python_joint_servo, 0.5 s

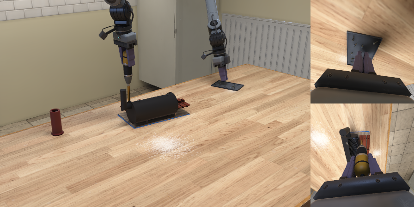R joints 59 80 -104 120 -48 -20 30, 262 -358 247, 0 12 -99, -100 0 0, 36. L joints -19 34 -37 92 0 -50 65, 249 266 39, 24 8 -97, -30 95 0, 8. Torso joints 665. Base. Camera 1437 -1178 647, -72 59 -38, 64 77 -1
right.servo_j([1.025, 1.395, -1.810, 2.103, -0.838, -0.341, 0.532])
right.gripper.move(0.036)
left.servo_j([-0.329, 0.594, -0.648, 1.606, 0.002, -0.865, 1.138])
left.gripper.move(0.008)
torso.move(0.665)
base.move(0.000, 0.000, 0.000)

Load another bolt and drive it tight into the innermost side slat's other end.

right.servo_j([1.027, 1.397, -1.809, 2.104, -0.841, -0.339, 0.533])
right.gripper.move(0.000)
left.servo_j([-0.320, 0.585, -0.655, 1.583, 0.008, -0.853, 1.129])
left.gripper.move(0.009)
